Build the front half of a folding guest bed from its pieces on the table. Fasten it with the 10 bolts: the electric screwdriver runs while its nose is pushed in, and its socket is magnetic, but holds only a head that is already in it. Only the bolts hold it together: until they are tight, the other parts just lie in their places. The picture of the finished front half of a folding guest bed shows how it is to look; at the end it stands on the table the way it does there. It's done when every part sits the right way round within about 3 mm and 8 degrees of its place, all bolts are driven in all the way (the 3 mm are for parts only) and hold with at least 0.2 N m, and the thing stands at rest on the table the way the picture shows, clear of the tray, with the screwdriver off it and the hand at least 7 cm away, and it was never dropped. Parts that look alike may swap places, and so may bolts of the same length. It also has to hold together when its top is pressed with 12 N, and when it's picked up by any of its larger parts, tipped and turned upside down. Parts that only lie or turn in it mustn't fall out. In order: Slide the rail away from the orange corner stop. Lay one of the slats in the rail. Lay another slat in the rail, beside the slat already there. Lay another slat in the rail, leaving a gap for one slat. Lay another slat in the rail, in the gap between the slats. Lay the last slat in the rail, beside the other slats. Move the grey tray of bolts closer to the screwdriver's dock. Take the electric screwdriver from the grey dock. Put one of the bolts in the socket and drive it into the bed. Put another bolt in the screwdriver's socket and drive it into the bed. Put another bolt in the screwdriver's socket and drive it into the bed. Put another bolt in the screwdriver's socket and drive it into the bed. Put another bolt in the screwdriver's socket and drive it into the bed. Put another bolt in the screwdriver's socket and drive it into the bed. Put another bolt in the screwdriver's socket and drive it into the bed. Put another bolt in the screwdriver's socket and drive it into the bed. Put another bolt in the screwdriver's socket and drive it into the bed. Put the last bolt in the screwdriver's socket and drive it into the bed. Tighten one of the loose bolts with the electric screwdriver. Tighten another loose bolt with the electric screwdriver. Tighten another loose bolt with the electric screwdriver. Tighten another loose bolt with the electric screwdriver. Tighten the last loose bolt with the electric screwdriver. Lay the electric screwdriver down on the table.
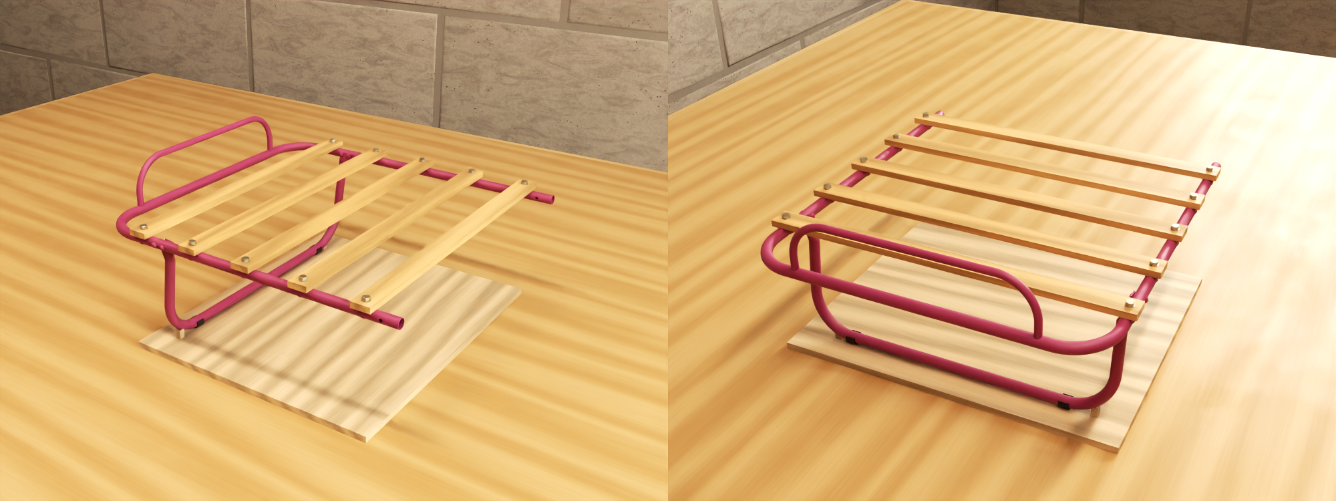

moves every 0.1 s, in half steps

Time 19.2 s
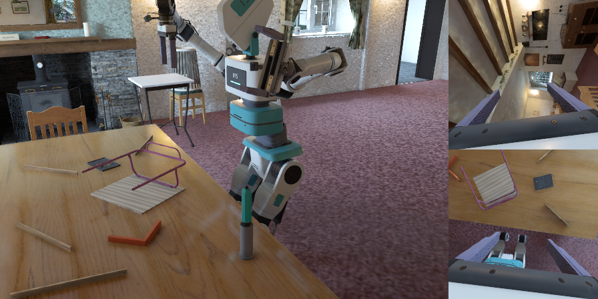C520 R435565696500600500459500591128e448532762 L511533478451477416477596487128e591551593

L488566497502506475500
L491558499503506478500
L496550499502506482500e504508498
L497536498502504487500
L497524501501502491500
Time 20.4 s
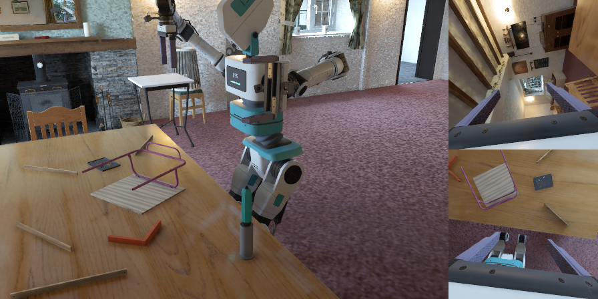C520 R435565696500600500459500591128e448532762 L509550477443490418497599490128e592553593

L500518500500502493500
L500534500502502489500
L498548499503504485500
L493562503502506479500
L490578508501508477500
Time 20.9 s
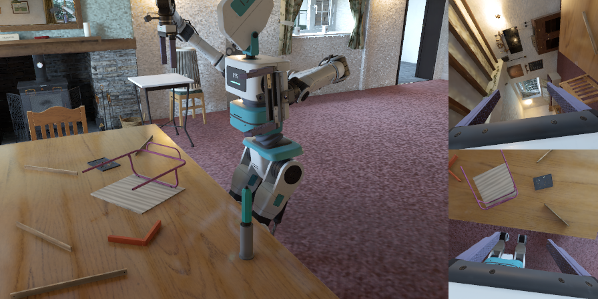C520 R435565696500600500459500591128e448532762 L508560477440498420509599491128e593556592

L484592513502512472500
L474602521502516468500
L463610530502522465500
L451616544499528463500e497550486
L437620557495534461500
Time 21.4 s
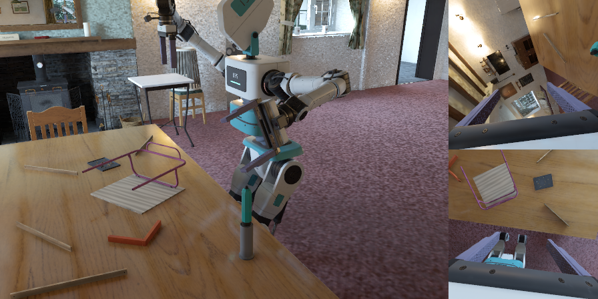C520 R435565696500600500459500591128e448532762 L500589485429519432537592486128e595569589

L426620573494540459500
L415614590489548459500
L407610606485556458500e471548483
Re500500500 L405600619481562460500
L404588631477568463500
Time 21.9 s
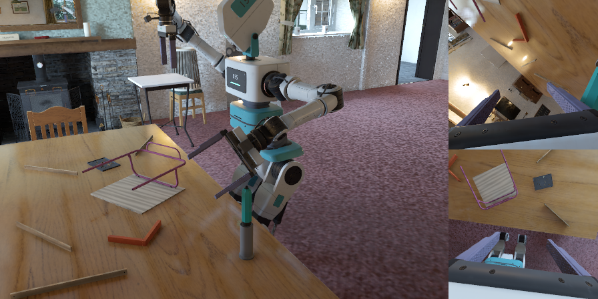C520 R435565696500600500459500591128e448533762 L476621511417543466555568452128e588580584

L407570640472574466500e450528481
Re500502500 L418562645466578468500e445520482
L432550643461580471500
L436540662454596469500e430496482
Re500498500 L452528653450598471500e426480484
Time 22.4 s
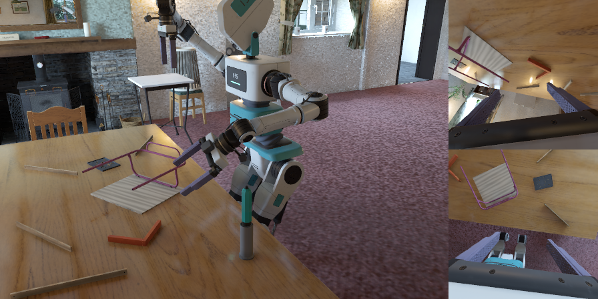C520 R435565696500600500459500591128e448532762 L455636549424564508516532407128e573585579

L478522618454588476500e435476490
Re501504498 L497512590457582478500e441472494
L515508561456578480500e449464497
L529506529455576481500e457464500
L536500507459572479500e460460502
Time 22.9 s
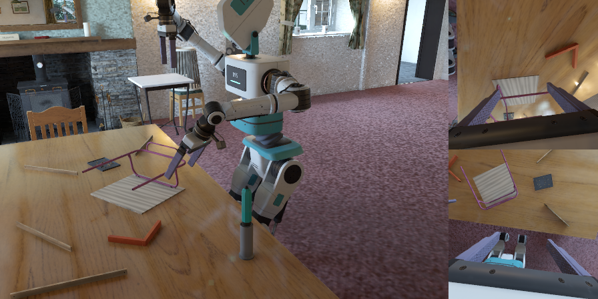C520 R435565696500600500459500591128e448531762 L455640572454586524444493418128e558576578

Re504506498 L541494494461566479500e465460505
L542486485466562479500e470460509
L543480479469556479500e476462508
L540474476473548479500e480460508
L538474475479540481500e483462510
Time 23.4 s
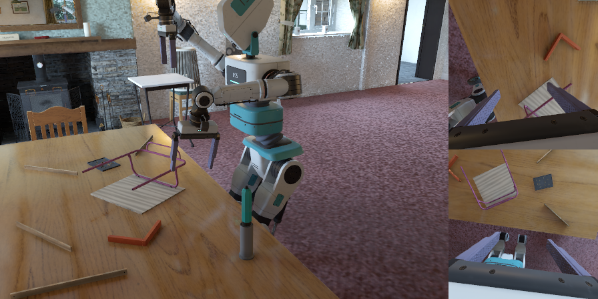C520 R435565696500600500459500591128e448532762 L467636568483598511407488465128e551566580

L536474476482534483500
L531474480484528484500e490474508
L526478484487522487500
L518484488492516490500
L511490491496510492500e494488505
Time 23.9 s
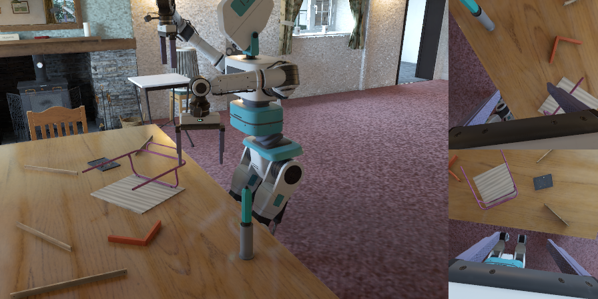C520 R435565696500600500459500591128e448532762 L475630562498600501400498490128e549560582

L506496495
hold
L500500500
hold
hold
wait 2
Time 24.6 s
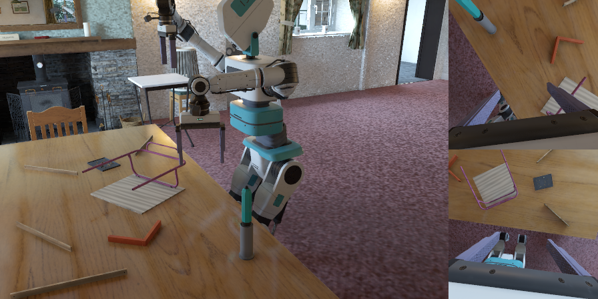C520 R435565696500600500459500591128e448532762 L476629562500600500400500492128e548559582

R501508506 L496500509500498500496
R502520516e500496529 L487502523500494500500e494506498
R503538531e505494549 L476502542500488500488e488514497
R503554546e504500568 L467502560500482500500
R502564554 L457502575500478500478e467498506
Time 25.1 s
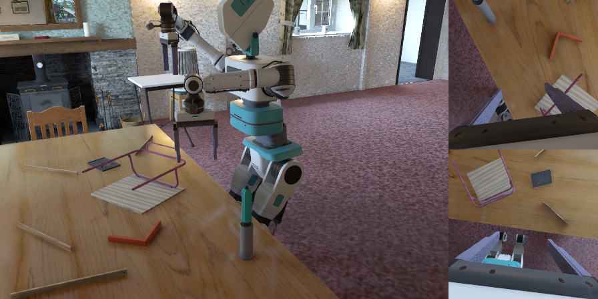C520 R436575704499600500459500591128e449532772 L470630572500600500402500481107e545560582

R501568556 L449502582500476500500
R502574557 L450504584500474500491
R504576558e494538569 L451500587502474501500
R505572557 L451500587502474501490
R506564552 L449504586500474500500
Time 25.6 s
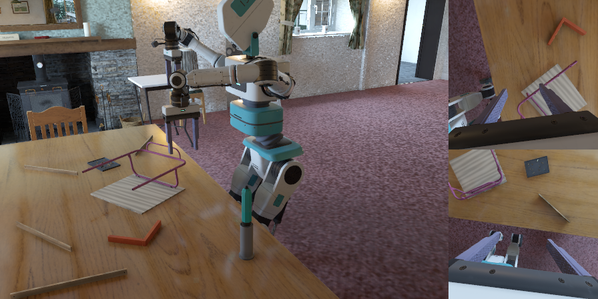C520 R437595719499600500459500591128e447542791 L455630596500600500410500457087e532557587

R504550541 L449506586500474500491e443482531
R504534527 L452504586501474503500
R504520515 L453500584501472503490
L453502584502474501500
L450504584502474501491
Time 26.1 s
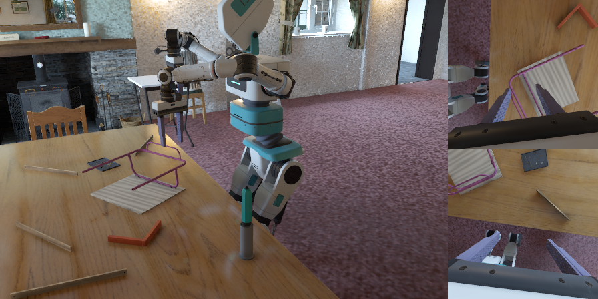C520 R438602725500600500459500591128e447547799 L442631620500600500423500436059e515553597

L449506586500474500500e439492555
L450506584500474500491
L454506582502476501500
L462514571502480501497
L472526549501486503500
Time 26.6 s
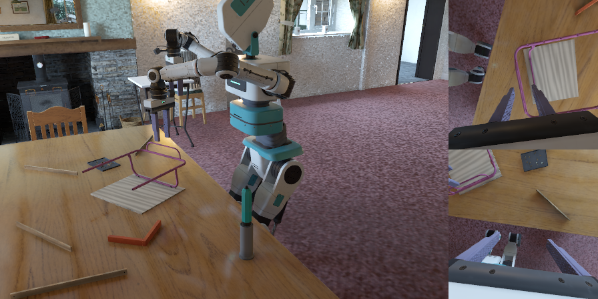C520 R438602725500600500459500591128e447547799 L430634642500600500440500420047e499554612

L483538529501492503500
L491544513500496500500
L497544505500498500500
L499536502
L500524500500500500503
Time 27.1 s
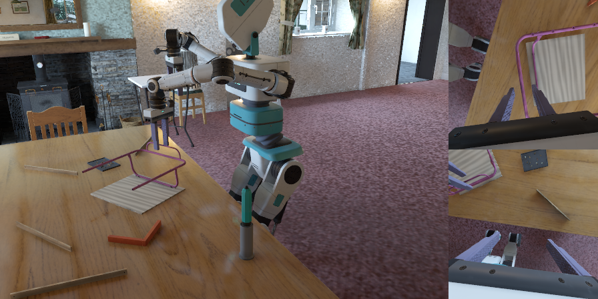C520 R438602725500600500459500591128e447547799 L428645644500600500442500418047e495559615

L498510499
hold
hold
L500500500501500503460
L500500500501500503460
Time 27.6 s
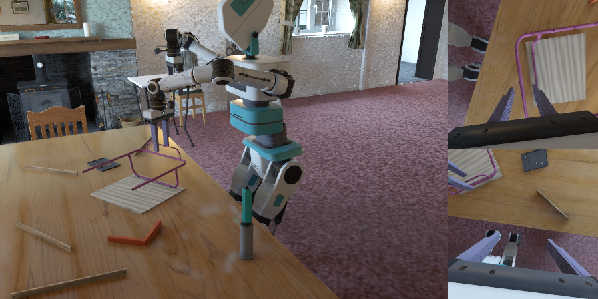C520 R438602725500600500459500591128e447547799 L428646644499600500442500418050e495560615

L500500500500500500460
L500500500501500498460
L502500501500500500480
hold
hold
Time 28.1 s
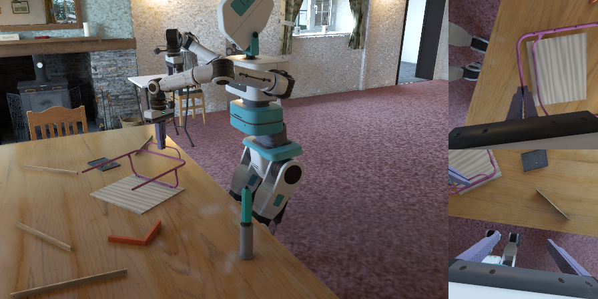C520 R438602725500600500459500591128e447547799 L428646645499600500442500419005e495559614

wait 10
L501498503
L503498517e497490512
L507498536
L510498553
L513498559
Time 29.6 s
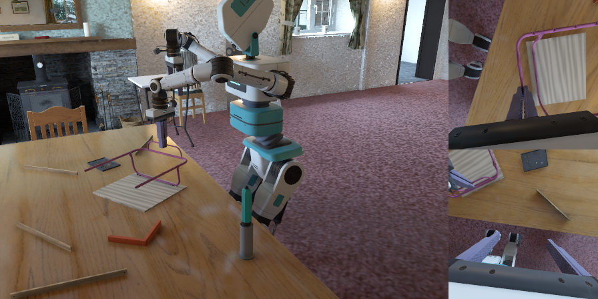C520 R438602725500600500459500591128e447547799 L429645651499600500443499418005e494557617

L513498562501504498500
L513498562
L512498564
L512498564
L513498559
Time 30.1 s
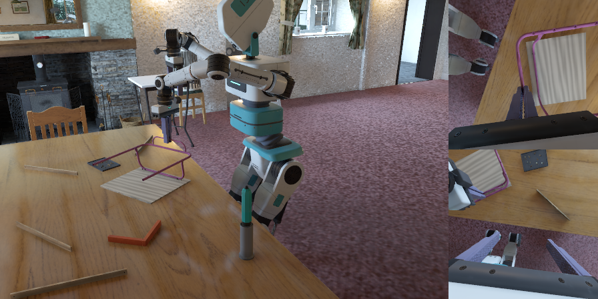C520 R438602725500600500459500591128e447547799 L432645667499600500443499418005e491556624

L511498548
L510496536
L507496522
hold
L501498503500502500529
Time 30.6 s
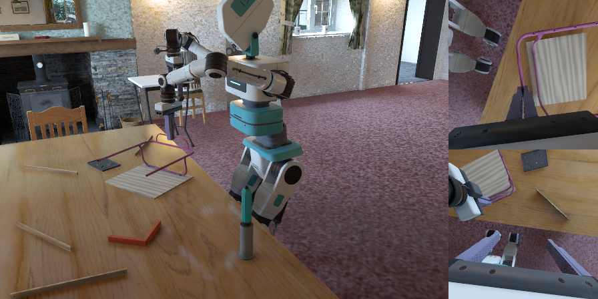C520 R438602725500600500459500591128e447547799 L435645674500600500442500418005e490555628

hold
hold
hold
hold
hold
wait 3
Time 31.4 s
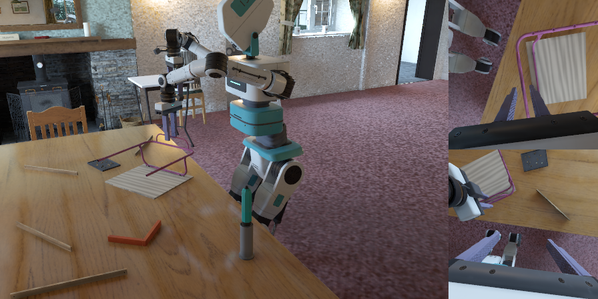C520 R438602725500600500459500591128e447547799 L435645675500600500442500419034e490555628

hold
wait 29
L501496498
L506482495
L513466485
L525452471
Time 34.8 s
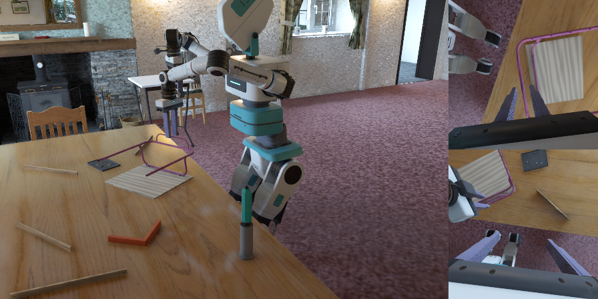C520 R438602725500600500459500591128e447547799 L437640672500600500442500419034e491553626

L538450455
L553464444e553464444
L562480433
L564490427
L563498424
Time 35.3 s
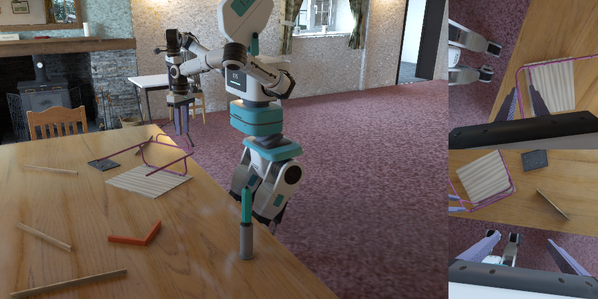C520 R438602725500600500459500591128e447547799 L452633655499600500442500419034e506545610

L563502424
L563502429499500497504e569498445
L558502436
L549500446
L536500461
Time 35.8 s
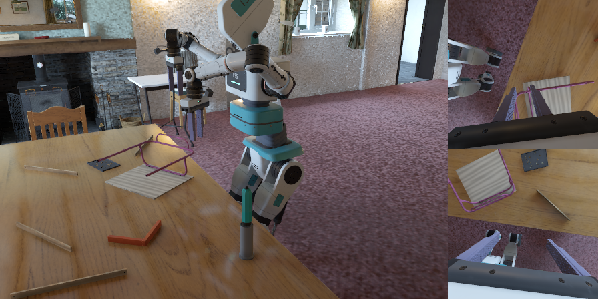C520 R438602725500600500459500591128e447547799 L467633637499600500442500419038e525546595

L521500476
L510500490
hold
hold
L499500502500500500503
hold
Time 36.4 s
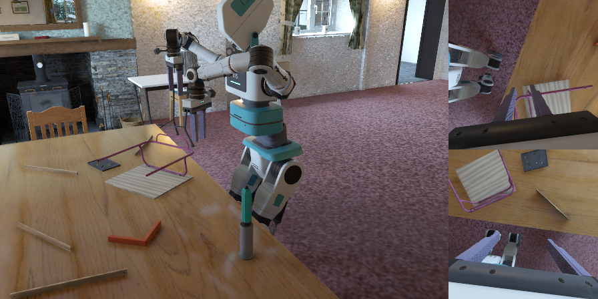C520 R438602725500600500459500591128e447547799 L469633635500600500442500419038e528546593

R499500497 L503500499500498500500 B496500506
R500500490500496500500 L510500492500496500500 B488500517
R502498475500492500500 L522500481500494500495 B479499530
R505498465500490500500 L530498477499492502500 B470499542
R503500461500490500500e495486465 L531498475499490502500 B462499552
